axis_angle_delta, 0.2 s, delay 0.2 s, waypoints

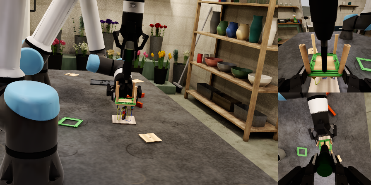R 394 9 254, -1 0 -100, 95 -32 0, 34. L 392 6 81, -17 -95 -25, -98 17 0, 74. Camera 67 -1169 439, 30 92 -26, 95 -28 10

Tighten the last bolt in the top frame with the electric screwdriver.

right position: 0.0 0.0 -0.4; rotation: 0.39 -0.42 -0.82 0.5; gripper: 2.4
left position: 0.0 0.1 0.0; rotation: 0.16 0.79 -0.59 0.7; gripper: 6.4
